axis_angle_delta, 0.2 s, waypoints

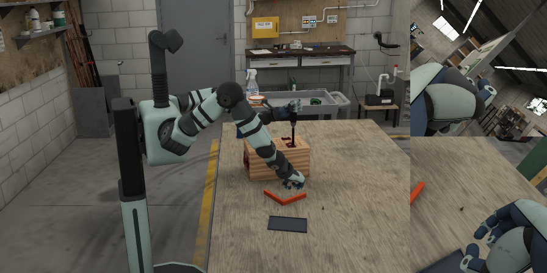R 486 -332 142, 0 29 -96, 100 0 0, 2, tips 14 29 91, 15 51 92, 5 36 62, -8 34 55. L 677 13 363, 13 -94 30, -95 -21 -24, 0, tips 33 -53 86, 17 -30 64, 5 -28 61, -8 -26 55. Base. Camera -135 -1635 892, 20 92 -34, 97 -23 -5

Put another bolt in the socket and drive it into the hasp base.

right position: 0.0 0.0 0.0; rotation: 0.54 0.31 -0.78 0.1; gripper: 0.2; thumb: 0.0 0.0 0.0; index: 0.0 0.0 0.0; middle: 0.0 0.0 0.0
left position: 0.1 0.2 -0.3; rotation: -0.75 0.66 -0.06 0.5; thumb: -0.4 -1.1 -0.6; index: 0.0 -0.7 -2.2; middle: 0.0 -1.0 -1.6; ring: 0.1 -1.1 -1.4
base: 0.0 0.0 0.0
